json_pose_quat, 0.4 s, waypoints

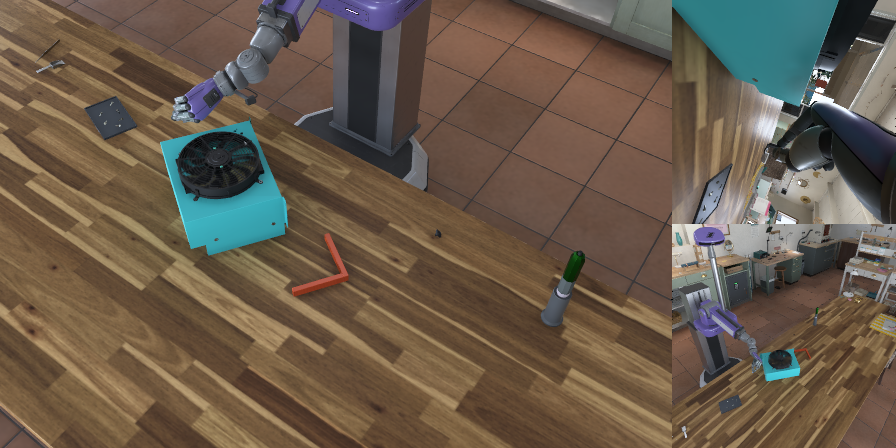R 676 -57 134, 31 -84 -44, 93 36 -1, 0, tips 16 42 123, 17 57 121, 7 35 78, -8 29 68, -17 31 60. Base. Camera 1531 1063 1344, -51 -37 -77, -59 81 0
{"arm": {"position": [0.676, -0.057, 0.134], "rotation": [0.432, 0.480, 0.701, -0.304], "gripper": 0.000, "thumb": [0.016, 0.042, 0.123], "index": [0.017, 0.057, 0.121], "middle": [0.007, 0.035, 0.078], "ring": [-0.008, 0.029, 0.068], "little": [-0.017, 0.031, 0.060]}, "base": [0.000, 0.000, 0.000]}

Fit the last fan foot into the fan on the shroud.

{"arm": {"position": [0.662, 0.035, 0.165], "rotation": [0.399, 0.529, 0.693, -0.285], "thumb": [0.016, 0.052, 0.120], "index": [0.018, 0.051, 0.120], "middle": [0.006, 0.035, 0.077], "ring": [-0.008, 0.029, 0.067], "little": [-0.016, 0.030, 0.062]}}
